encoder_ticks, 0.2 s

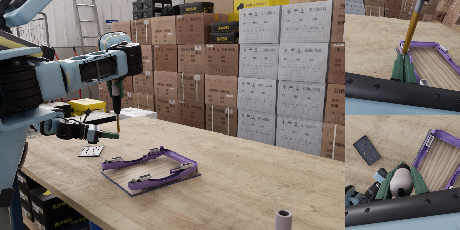R joints 120 2 -85 74 87 -89 45, 541 71 303, 19 10 -98, 46 -89 -1, 35. L joints 76 43 -93 115 -31 -46 -84, 529 76 122, 84 -49 -23, -50 -87 0, 2. Torso joints 440. Base. Camera -234 -1089 514, 67 71 -22, 72 -69 -2
3419,2068,1086,2890,3039,1037,2562,35,2916,2542,985,3358,1691,1527,1089,2,440,0,0,2048

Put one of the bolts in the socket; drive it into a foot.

3419,2066,1086,2892,3041,1035,2565,0,2914,2542,987,3359,1687,1526,1091,0,440,0,0,2048
